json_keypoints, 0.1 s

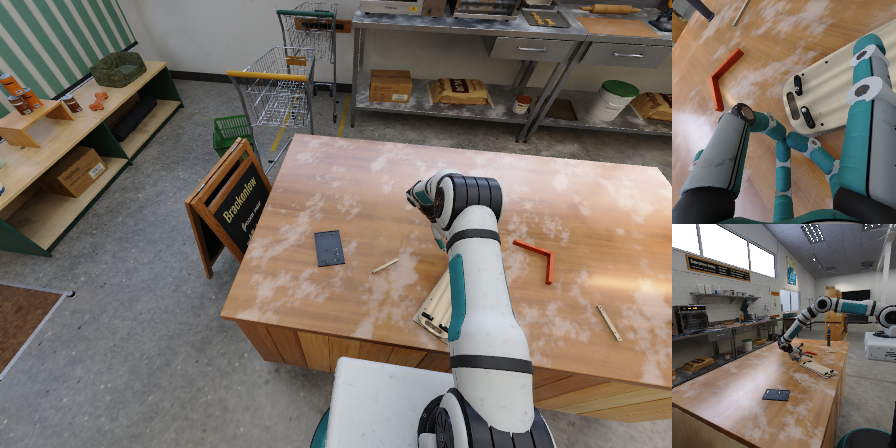R 633 -150 66, -28 -71 -64, 23 60 -77, 5, tips 0 -10 132, 104 -33 137, 7 8 132, -7 8 132, -103 -34 137. Base. Camera 19 198 900, 61 9 -78, 15 -99 0
{"arm": {"points": [666.8, -63.9, 142.8, 630.3, -157.0, 75.4, 636.2, -142.1, 56.2], "thumb": [0.0, -9.9, 131.6], "index": [103.7, -33.3, 137.0], "middle": [6.7, 8.0, 132.0], "ring": [-7.3, 8.4, 132.0], "little": [-103.1, -33.7, 136.7]}, "base": [0.0, 0.0, 0.000]}

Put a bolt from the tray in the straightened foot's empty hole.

{"arm": {"points": [648.0, -68.7, 138.7, 611.6, -161.3, 70.7, 617.1, -147.3, 52.7], "thumb": [0.0, -9.7, 131.5], "index": [103.6, -33.2, 137.1], "middle": [5.1, 7.3, 132.1], "ring": [-5.9, 8.0, 131.1], "little": [-103.1, -33.8, 136.6]}, "base": [0.0, -0.2, 0.000]}
